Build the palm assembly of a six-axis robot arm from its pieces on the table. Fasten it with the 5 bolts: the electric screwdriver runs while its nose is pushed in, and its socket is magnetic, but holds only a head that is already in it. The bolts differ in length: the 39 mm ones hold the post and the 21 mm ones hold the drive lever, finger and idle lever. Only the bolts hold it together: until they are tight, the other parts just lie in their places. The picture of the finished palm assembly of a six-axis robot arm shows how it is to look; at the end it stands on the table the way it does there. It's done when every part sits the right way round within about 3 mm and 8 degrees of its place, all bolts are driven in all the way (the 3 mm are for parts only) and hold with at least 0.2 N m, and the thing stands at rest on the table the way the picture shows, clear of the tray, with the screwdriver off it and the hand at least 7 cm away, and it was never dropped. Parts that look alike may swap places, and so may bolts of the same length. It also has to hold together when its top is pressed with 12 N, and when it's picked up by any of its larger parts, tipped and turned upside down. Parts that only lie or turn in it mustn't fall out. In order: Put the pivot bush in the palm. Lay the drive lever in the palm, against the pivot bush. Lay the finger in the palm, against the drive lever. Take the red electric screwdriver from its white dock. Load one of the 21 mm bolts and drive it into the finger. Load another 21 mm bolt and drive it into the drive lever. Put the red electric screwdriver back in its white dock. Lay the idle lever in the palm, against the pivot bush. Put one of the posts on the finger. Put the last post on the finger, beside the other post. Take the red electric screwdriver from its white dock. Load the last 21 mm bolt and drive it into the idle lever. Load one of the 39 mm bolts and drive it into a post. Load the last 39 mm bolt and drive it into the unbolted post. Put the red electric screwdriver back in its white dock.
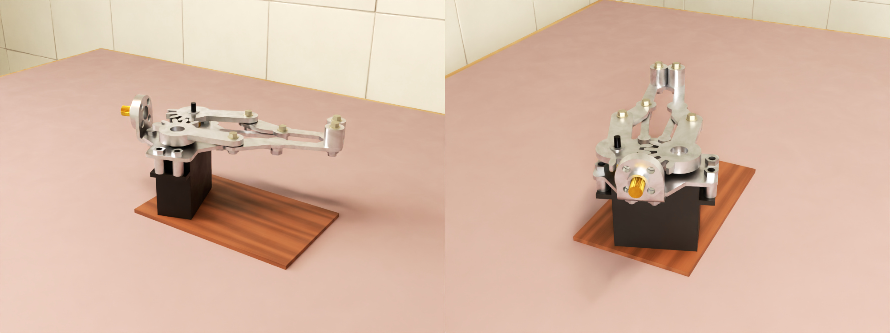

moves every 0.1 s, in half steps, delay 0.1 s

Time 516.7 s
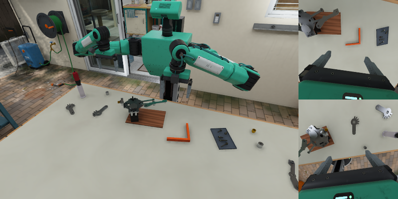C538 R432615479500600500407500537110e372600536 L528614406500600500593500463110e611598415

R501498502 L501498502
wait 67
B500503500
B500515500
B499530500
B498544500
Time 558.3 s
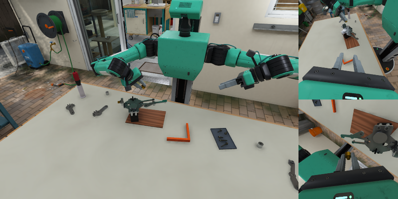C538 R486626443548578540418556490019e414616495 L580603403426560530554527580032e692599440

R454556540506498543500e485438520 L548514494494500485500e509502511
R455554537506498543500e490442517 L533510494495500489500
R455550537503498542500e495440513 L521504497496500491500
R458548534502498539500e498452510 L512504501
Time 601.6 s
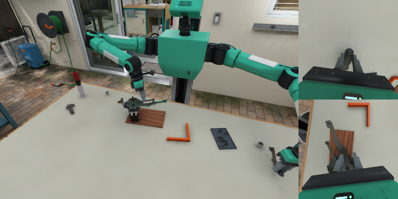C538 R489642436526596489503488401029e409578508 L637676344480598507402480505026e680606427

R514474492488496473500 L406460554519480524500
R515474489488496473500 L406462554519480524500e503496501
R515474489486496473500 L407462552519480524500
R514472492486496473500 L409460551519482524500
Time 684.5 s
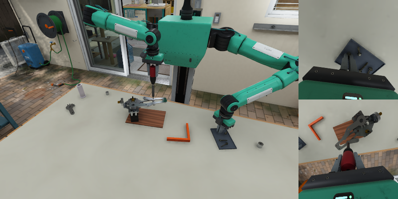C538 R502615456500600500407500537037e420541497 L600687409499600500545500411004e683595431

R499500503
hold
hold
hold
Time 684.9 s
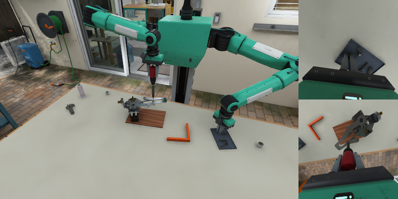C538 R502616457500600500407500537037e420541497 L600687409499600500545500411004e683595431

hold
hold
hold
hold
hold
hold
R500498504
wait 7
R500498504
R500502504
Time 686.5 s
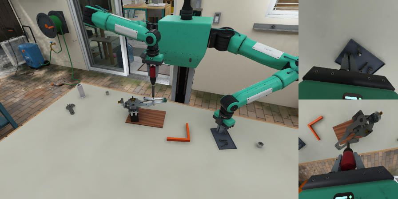C538 R502616457500600500407500537037e420541497 L600687409499600500545500411004e683595431

R499506503
R499508503
R499508503
R499506503
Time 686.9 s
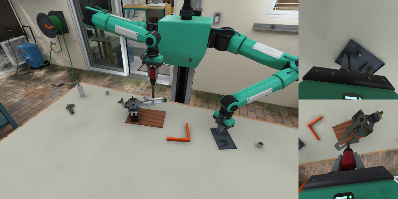C538 R502618457500600500407500537037e420542496 L600687409499600500545500411004e683595431

R501506502
R501508502
R499508503
R499506503
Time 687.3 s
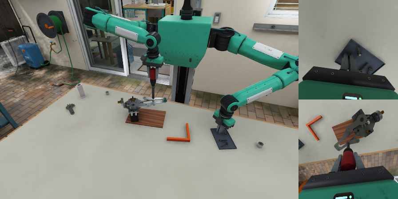C538 R502619457500600500407500537037e420543495 L600687409499600500545500411004e683595431

hold
hold
hold
hold
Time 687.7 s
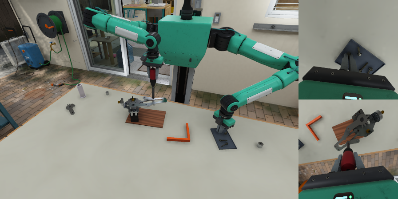C538 R502619457500600500407500537037e420543495 L600687409499600500545500411004e683595431

R499506503
hold
hold
R499506503
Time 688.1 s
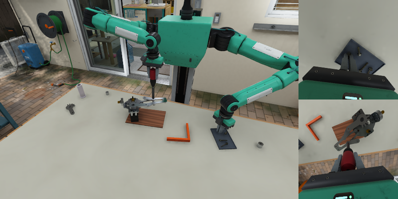C538 R502620457500600500407500537037e420543495 L600687409499600500545500411004e683595431

hold
R499506503
hold
R499506503
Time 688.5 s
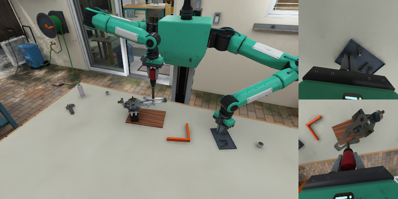C538 R502620457500600500407500537037e420544495 L600687409499600500545500411004e683595431

hold
R499506503
hold
R499506503
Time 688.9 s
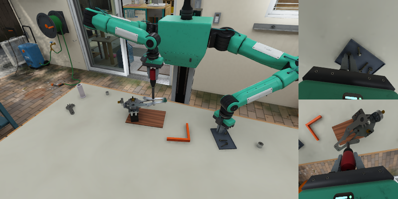C538 R502620457500600500407500537037e420544495 L600687409499600500545500411004e683595431

hold
R499506503
hold
R499506503
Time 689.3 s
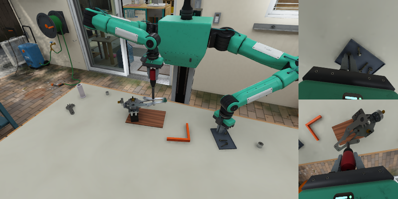C538 R502620457500600500407500537037e420544495 L600687409499600500545500411004e683595431

hold
R499506503
hold
R499506503
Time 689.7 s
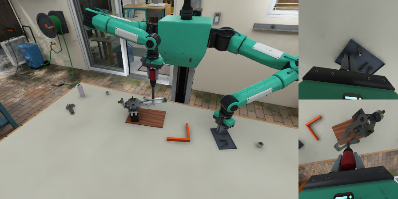C538 R502621457500600500407500537037e420544495 L600687409499600500545500411004e683595431

hold
hold
hold
hold
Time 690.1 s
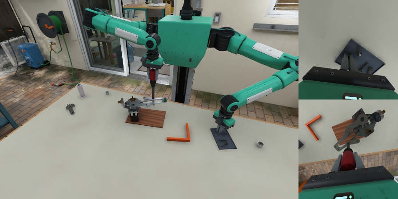C538 R502621457500600500407500537037e420544495 L600687409499600500545500411004e683595431

Re466712467
R499506503
hold
hold
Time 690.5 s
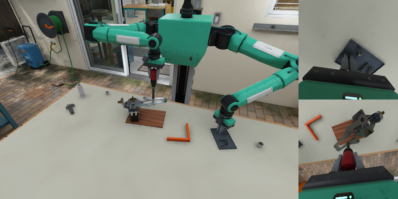C538 R503621457498600500407498536037e418561490 L600687409499600500545500411004e682594431

R499504503
hold
R501506502
hold
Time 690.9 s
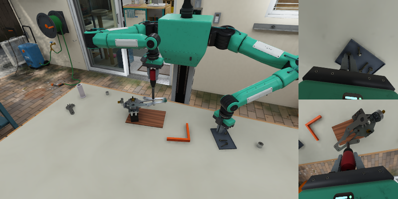C538 R502621457499600500407500537037e416570491 L600687409499600500545500411004e682594431

hold
L499496503
R499504503 L499490503
R499502503 L496482502500496500500
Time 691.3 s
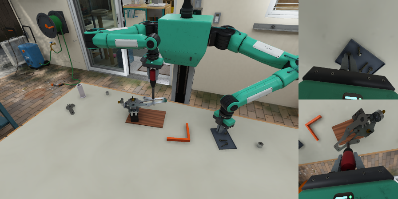C538 R502621457500600500407500537037e416570491 L600687409499600500545500411004e682594431

R499500503 L488474503503492503500
R501498502 L476468506508486508500
R501494502 L461464511514476511500
R501490502 L449464514519466514500
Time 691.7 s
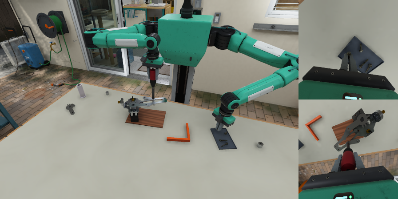C538 R502620457500600500407500537037e416570491 L596682410496600503552505415004e683593431

R499488503 L437466515524460516500
R499480503 L431466517528456518500
R500472504 L427466519530454518500
R501470502 L427466519533454516500
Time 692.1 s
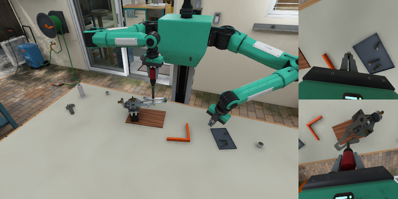C538 R502618457500600500407500537037e416569491 L583675413481596518573526437004e679594428

R501468497 L427466517535456515500
R505466491 L427464517536458513500e471508480
R510462483 L428462516539458509500
R513460475 L429464518541460508500
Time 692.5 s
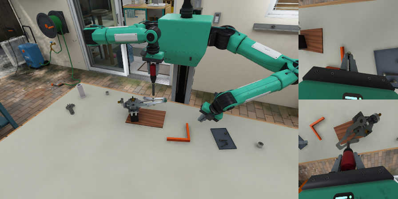C538 R503611455500600500407500537037e417566490 L567667416464587533585546472004e674596424

R515460465 L429464518543462508500
R521460458 L428462516544464505500
R524462450 L428462516545466504500
R524464446 L428462516547466503500
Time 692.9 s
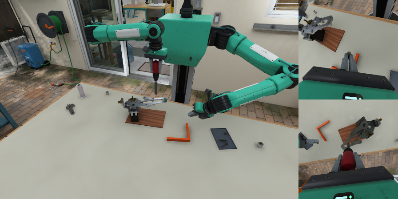C538 R507603447500600500407500537037e422561485 L552660419449572547585551513004e668600421

R526464445 L428462516548468501500e462520482
R527466447e540478467 L428462516550472500500
R524468450 L428462516552474499500
R521470454 L430460515551476497500
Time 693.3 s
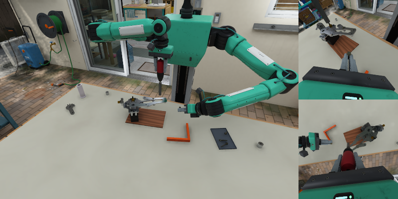C538 R512597434500600500407500537037e430557477 L537652422437553558578540548004e660604417

R518474462 L430460515553480496500
R514480472498500501500 L433462512551482497500
R508486483 L442468512547486497500
R505490491 L453470512538490497500e463518495
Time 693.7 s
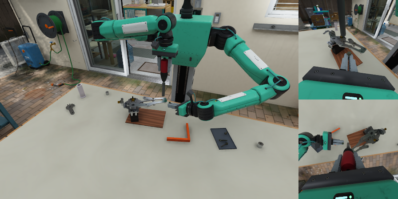C538 R516592426499600500407500537037e436554472 L522644424430531564570514570004e650611415

R503492497 L465478509527492497500
L477486508517496499500
L491494504508498499500
hold
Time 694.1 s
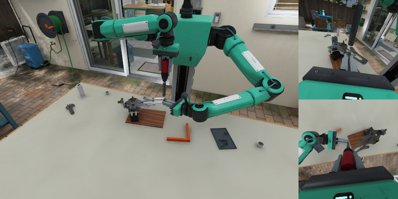C538 R516592425499600499407500537037e438553471 L516640426427520566567500574004e644614414

R500496504
hold
hold
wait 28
L499498503501500502500
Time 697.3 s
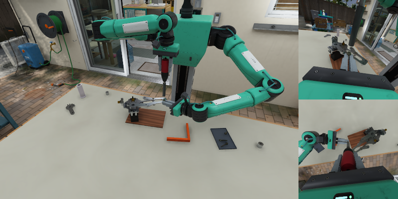C538 R516592425499600499407500537037e438553471 L516640425427520566567499574004e644614414

L499498503505500507500
L499498503507500510500
L499498503507500512500
L499496503507500512500
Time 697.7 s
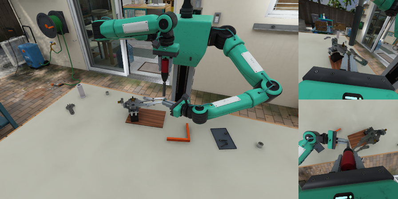C538 R516592425499600499407500537037e438553471 L516640425426514566567500574004e644617415

hold
hold
hold
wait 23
R499500503
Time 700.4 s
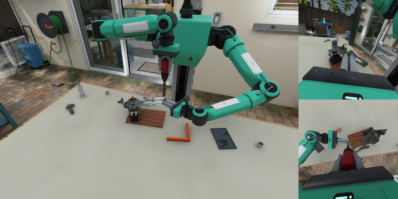C538 R516592425499600499407500537037e438553471 L516640425426509567567501574004e644620417

R499502503
R501508502
R501512502
R503514501
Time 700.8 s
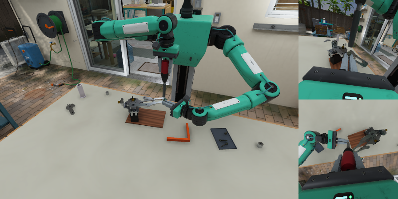C538 R516593425499600499407500537037e437554471 L516640425426509567567501574004e644620417

R503512501
R501510502
R499506503
hold
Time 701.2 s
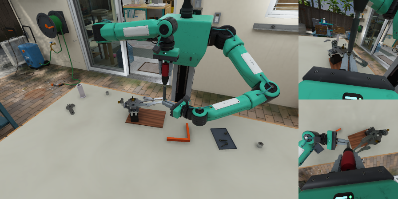C538 R517597425499600499407500537037e437556471 L516640425426509567567501574004e644620417

hold
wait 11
R501498502
R501500502
R500502504
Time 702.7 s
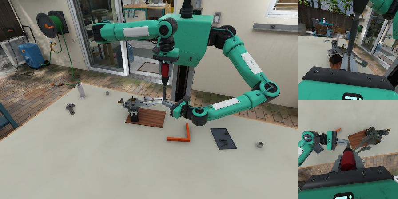C538 R517597425499600499407500537037e437556470 L516640425426509567567501574004e644620417

R500504504
R499504503
R499506503
R499506503 L499494503
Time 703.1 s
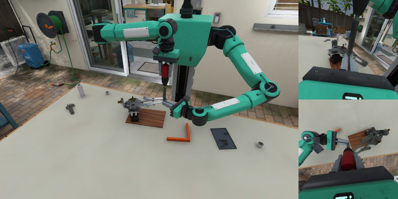C538 R517598425499600500407500537037e437557470 L516641425426510567567501574004e644620417

R499506503
hold
hold
hold
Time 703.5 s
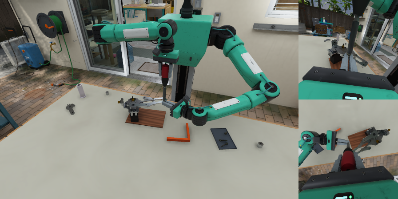C538 R517599425500600500407500537036e437557470 L515640425426510567567501574004e644620417

hold
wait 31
L499496503501500502516
hold
hold
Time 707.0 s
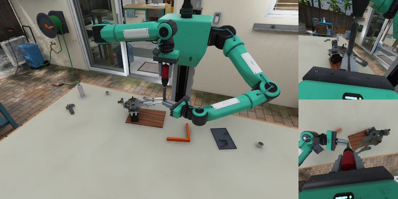C538 R517599425499600499407500537037e437557470 L515640425426510567567501574006e644620417

hold
hold
hold
L503500501
L507498497
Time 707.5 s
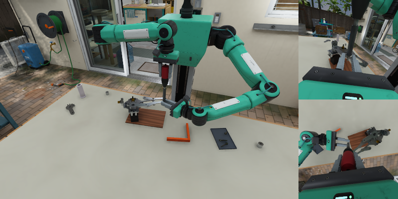C538 R517600425499600499407500537037e437558470 L515640425426509567567501574020e644620417

L518496490499500498500
L530494485498500496500
R496496506 L548492479495500493500
R488498512 L563488475492500491500e546460500
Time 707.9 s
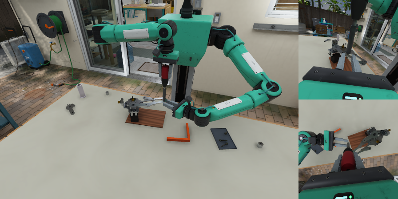C538 R517600425499600499407500537037e437558470 L519640423426510566567500574020e647618417

R472498521 L576484475487500486500
R456500528 L587482479483500481500
R440500537 L594480481480500480500
R428502545 L598478479480500478500
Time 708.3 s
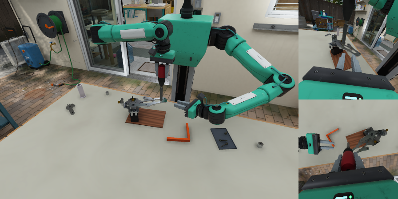C538 R511600428499600499407500537037e432559475 L535637417427523565567500575020e659608418

R424506546 L599480476480502478500e562438521
R429512542e446512561 L601480476481502478500
R445518533 L602480475481500478500
R462524523 L602480475479500477500
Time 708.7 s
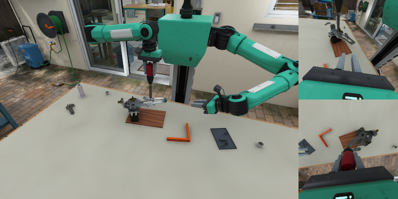C538 R496602437500600499407500537037e419562487 L556633412433543560567501574020e674595424

R480528515 L600480474479502477500
R491528508 L600480474481502478500
R497522503 L593482477482502479500
R499516503 L582482482483500481500
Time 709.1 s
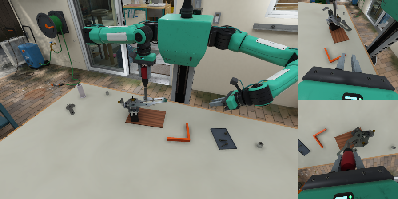C538 R491608440499600499407500537037e415565492 L578629406441562552567501574020e686586432

R501506502 L562486488487500486500
R499500503 L542490492492502491500
L523494497495502493500
L508496499
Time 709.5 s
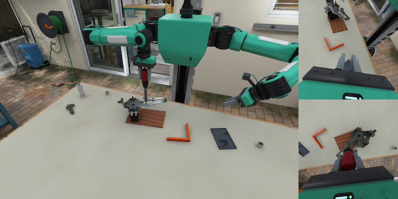C538 R491611440499600499407500537037e415567492 L592627403449573546567501574020e691583439

hold
hold
hold
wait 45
R499500503
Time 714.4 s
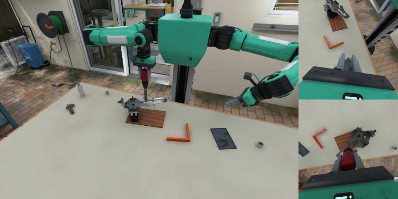C538 R491611440499600499407500537037e415567492 L593626402450574545567501574020e692582439

R499502503
hold
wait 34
R499498503
R499500503
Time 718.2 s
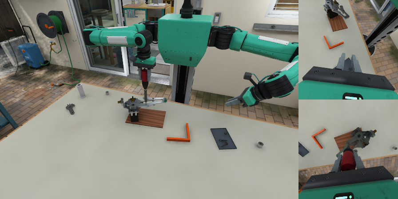C538 R491612439499600499407500537037e415567492 L593626402450574545567501574020e692582439

R499500503
R500500504
R500502504
R499502503
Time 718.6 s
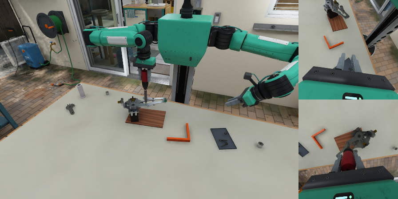C538 R491613439499600499407500537037e415568492 L593626402450574545567501574020e692582439

R499500503
hold
R500498504
hold
hold
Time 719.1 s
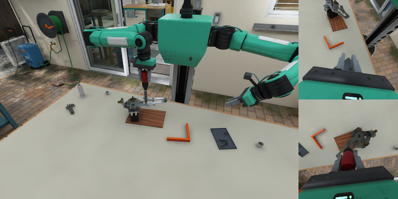C538 R491614440499600499407500537037e415568492 L593626402450574545567501574020e692582439

R499496503
hold
R499498503
R499504503
R499508503
R499508503
